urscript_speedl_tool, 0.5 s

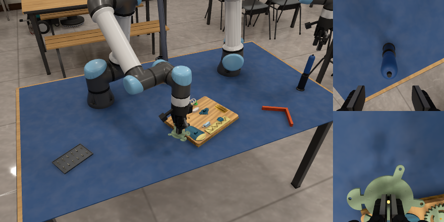R 60 825 898, -1 100 -1, -50 1 86, 3. L 807 638 1362, 0 100 0, 12 0 99, 58. Camera 925, 0 63 78, 100 -1 0

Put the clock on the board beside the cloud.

speedl(in_tool([-0.206, 0.099, -0.021, 0.00, -0.01, 0.20]), a=5) # right
rq_move(255) # right
speedl(in_tool([0.000, 0.000, 0.000, 0.00, 0.00, 0.00]), a=5) # left
rq_move(82) # left
